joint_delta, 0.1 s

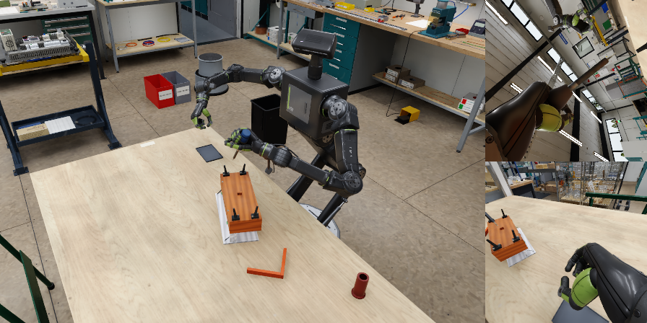R joints 44 75 -44 108 105 -50 21, 453 -249 189, -16 61 -78, 98 22 -4, 2, tips 18 35 107, 18 59 108, 6 43 74, -10 40 66, -21 39 60. L joints 31 44 -28 114 -67 17 50, 546 107 325, 95 -31 9, 33 90 -28, 0, tips 16 -43 124, 17 -52 123, 6 -42 77, -10 -38 74, -23 -36 71. Torso joints 377. Base. Camera 1196 1208 1103, -45 -69 -56, -84 54 2

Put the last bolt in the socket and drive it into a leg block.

R543503502515446440511499t500500500i500500500m500500500r500500500l500500500 L527534528448533557498500t502485494i502512494m500499496r500498492l502498488 B500500500
